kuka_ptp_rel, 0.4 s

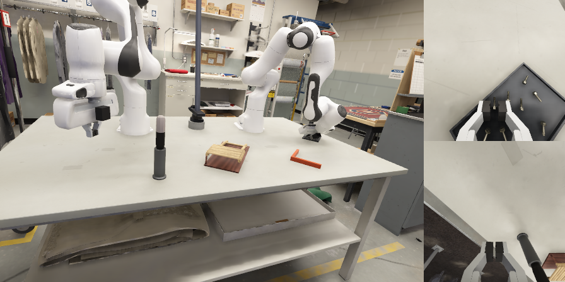R joints -30 12 14 129 -4 39 -66, 577 -506 171, 0 1 -100, -80 60 1, 3. L joints -7 33 -37 143 -19 44 -31, 228 670 20, -71 4 -70, 6 100 0, 10. Camera 1292 -425 406, -87 36 -33, 35 93 10

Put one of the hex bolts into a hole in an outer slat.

R: GRIP(6.4)
L: PTP_REL {A1 -0.17, A2 0.18, A3 -0.01, A4 0.04, A5 -0.06, A6 -0.26, A7 -0.05}
